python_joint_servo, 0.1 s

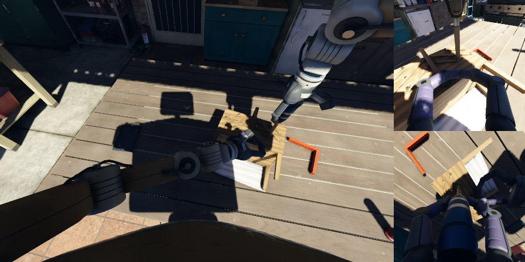R joints 116 28 -125 94 -66 21 34, 427 -274 272, 0 0 -100, -50 87 0, 22, tips 0 -21 145, 0 18 146. L joints 36 -8 -77 69 0 -21 126, 400 -225 176, 46 -80 -38, -87 -50 0, 0, tips 0 6 129, 0 -5 130. Torso joints 584. Base. Head 0 55. Camera 90 -2 682, 57 0 -82, 0 -100 0
right.servo_j([2.032, 0.491, -2.186, 1.644, -1.155, 0.364, 0.585])
right.gripper.move(0.022)
right.move_thumb(0.000, -0.021, 0.145)
right.move_index(0.000, 0.018, 0.146)
left.servo_j([0.627, -0.135, -1.351, 1.201, 0.002, -0.372, 2.191])
left.gripper.move(0.000)
left.move_thumb(0.000, 0.006, 0.129)
left.move_index(0.000, -0.005, 0.130)
torso.move(0.584)
base.move(0.000, 0.000, 0.000)
head.move(0.000, 0.959)

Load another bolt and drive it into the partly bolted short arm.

right.servo_j([2.032, 0.489, -2.187, 1.634, -1.155, 0.371, 0.579])
right.gripper.move(0.008)
right.move_thumb(0.000, 0.001, 0.135)
right.move_index(0.000, -0.011, 0.131)
left.move_thumb(0.000, 0.004, 0.128)
left.move_index(0.000, -0.001, 0.127)
